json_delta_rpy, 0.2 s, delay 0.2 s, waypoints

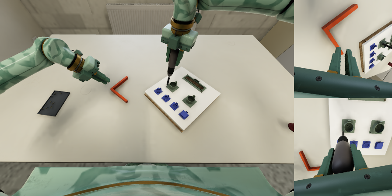R 546 -110 210, 0 -1 -100, -57 -82 1, 34. L 517 199 117, 10 -54 -83, 11 -83 55, 11. Base. Head 0 58. Camera 173 0 509, 53 0 -85, 0 -100 0

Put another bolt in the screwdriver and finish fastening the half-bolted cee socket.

{"right": {"position": {"x": -0.7, "y": -0.1, "z": 0.7}, "grip": 0.00}, "left": {"position": {"x": 6.6, "y": 83.8, "z": -2.6}, "rotation": {"roll": 12.3, "pitch": 17.5, "yaw": 38.6}}, "base": {"forward": 0.0, "left": 0.1, "turn_left": 0.0}, "head": {"pan": 0.2, "tilt": 0.0}}
